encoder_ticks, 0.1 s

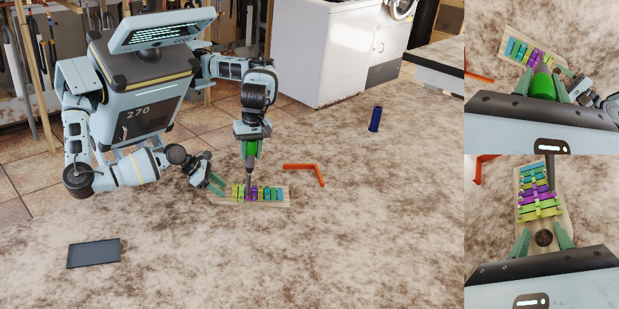R joints 86 26 -73 111 -147 56 35, 528 40 27, 50 58 -64, 75 -66 0, 48. L joints 132 15 -89 66 98 -97 27, 613 85 191, 0 -1 -100, -42 -91 1, 38. Torso joints 327. Base. Camera 1486 -697 915, -66 54 -53, 62 79 3
3026,2345,1214,3316,377,2690,2441,48,3553,2215,1038,2798,3159,944,2353,38,327,0,0,2048

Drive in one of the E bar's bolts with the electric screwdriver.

3023,2345,1213,3312,373,2686,2440,48,3551,2217,1038,2801,3157,946,2355,28,327,0,0,2048
